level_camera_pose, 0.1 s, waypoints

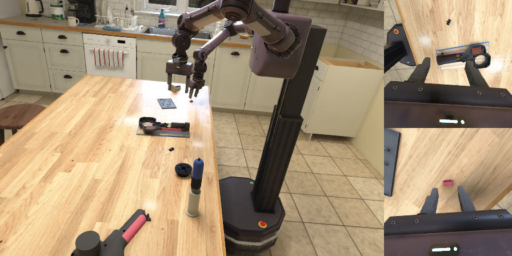R 69 673 1665, -13 98 14, 74 0 67, 38. L -23 434 1142, 1 100 0, -98 1 22, 69. Base. Camera 725, 4 48 87, 100 -9 0
R517668666487598514574500567038 L494609536501600500402501522069 B500500500

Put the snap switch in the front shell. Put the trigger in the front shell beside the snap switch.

L494614535500600500410500544068 B500501500
